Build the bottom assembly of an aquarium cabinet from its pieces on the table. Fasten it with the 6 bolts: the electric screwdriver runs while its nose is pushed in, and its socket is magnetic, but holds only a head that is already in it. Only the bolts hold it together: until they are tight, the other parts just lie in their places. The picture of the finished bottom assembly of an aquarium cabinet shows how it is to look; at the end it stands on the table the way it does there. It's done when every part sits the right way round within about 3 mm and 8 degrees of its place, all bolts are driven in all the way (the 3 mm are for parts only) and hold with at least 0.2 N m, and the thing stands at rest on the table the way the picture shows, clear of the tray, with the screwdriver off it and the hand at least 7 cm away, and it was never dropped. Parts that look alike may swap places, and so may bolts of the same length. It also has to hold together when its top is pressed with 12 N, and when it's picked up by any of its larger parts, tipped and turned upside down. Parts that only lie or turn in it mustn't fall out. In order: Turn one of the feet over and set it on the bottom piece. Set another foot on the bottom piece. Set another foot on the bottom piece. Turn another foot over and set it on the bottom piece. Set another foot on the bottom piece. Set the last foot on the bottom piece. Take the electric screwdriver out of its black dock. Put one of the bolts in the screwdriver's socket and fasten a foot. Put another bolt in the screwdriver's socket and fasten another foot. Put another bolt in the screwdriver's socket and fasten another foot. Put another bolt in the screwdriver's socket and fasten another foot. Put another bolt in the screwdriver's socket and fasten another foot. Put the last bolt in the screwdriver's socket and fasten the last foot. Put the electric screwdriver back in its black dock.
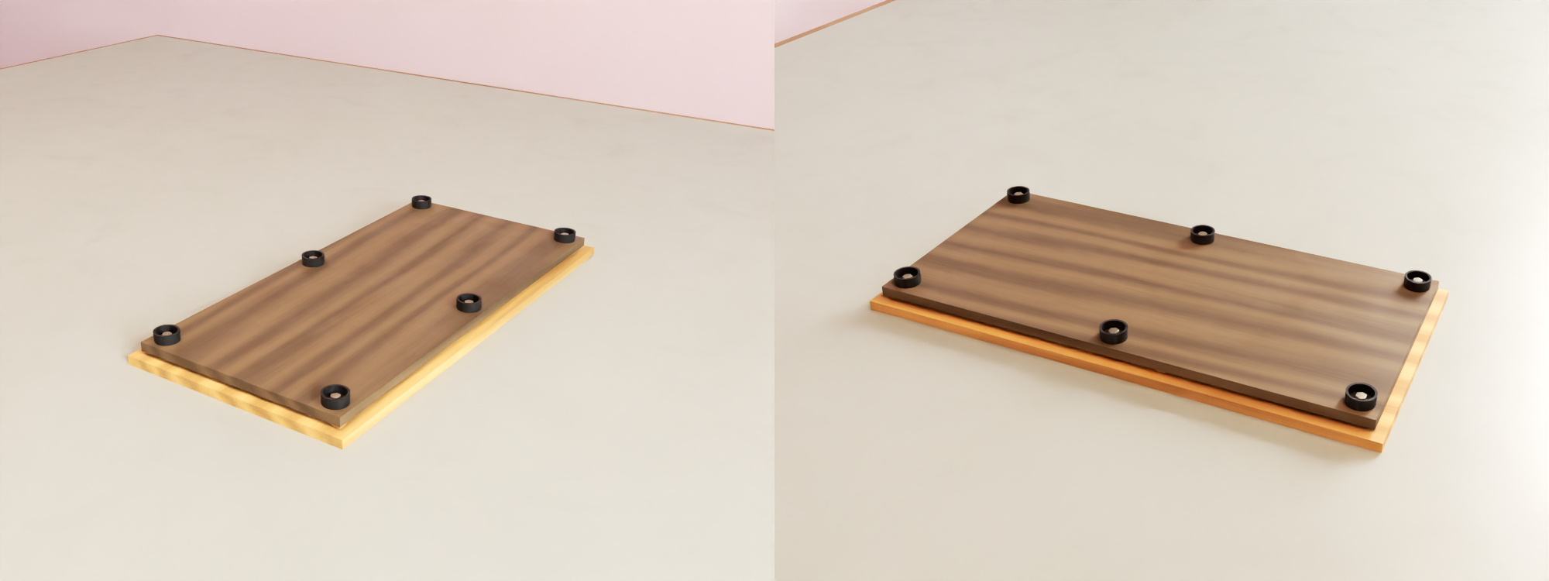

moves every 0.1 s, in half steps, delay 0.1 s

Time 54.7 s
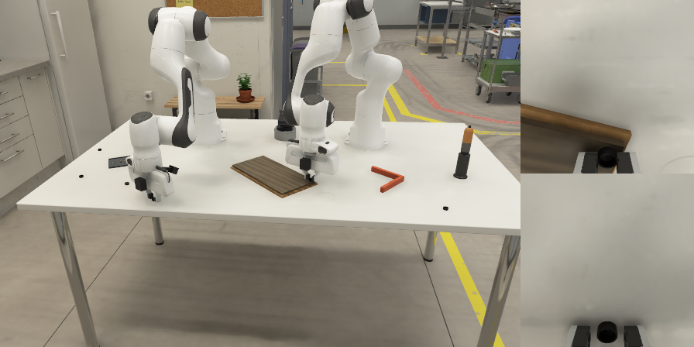C525 R405670565500600500576500436027e427538644 L540666589500600499580500441015e571525650

L500502500
R500500500500500500494
L500504500
R500500500500500500494
R500500500500500500504
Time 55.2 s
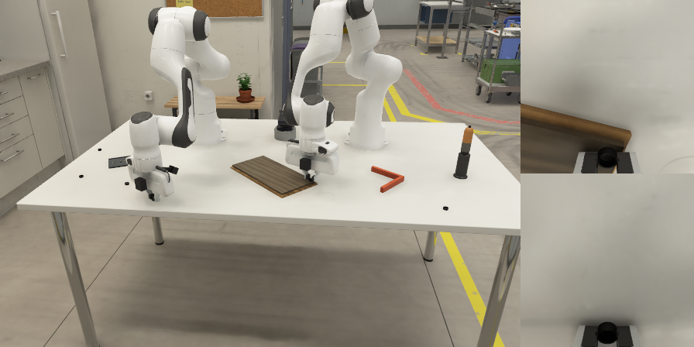C525 R405670565500600500576500436015e427538644 L540666589499600499580500441015e571525650

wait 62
L500504502500500500515
L500504502500500500512
hold
hold
L500500500
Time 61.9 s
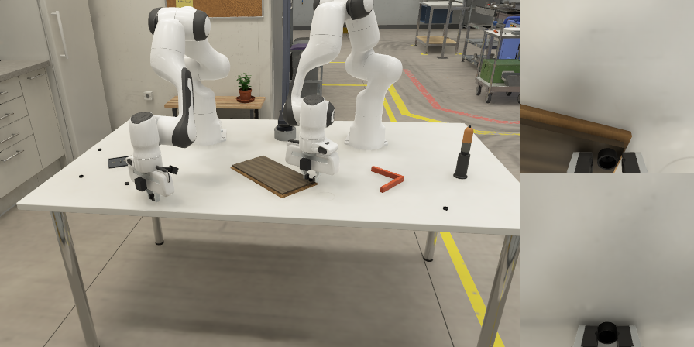C525 R405670565500600500576500436015e427538644 L540667589499600499580500441029e570525650

R500488500 L500488498
R502472502 L502472498
R520452507500492500500 L520456488500496500500
R544442518500482500500 L549446477500488500500
